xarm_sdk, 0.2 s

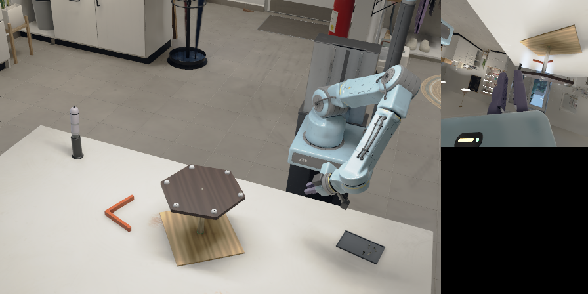R 498 30 232, -28 -68 -68, 92 1 -39, 12. Base. Camera 1855 178 1266, -79 -27 -56, -36 93 6
arm.set_servo_cartesian([497.8, 30.2, 232.3, -150.5, 38.3, 110.0])
arm.set_gripper_position(142)
base.move(0.0, 0.0, 0.0)

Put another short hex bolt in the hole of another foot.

arm.set_servo_cartesian([492.4, 46.1, 220.1, -140.2, 35.7, 127.9])
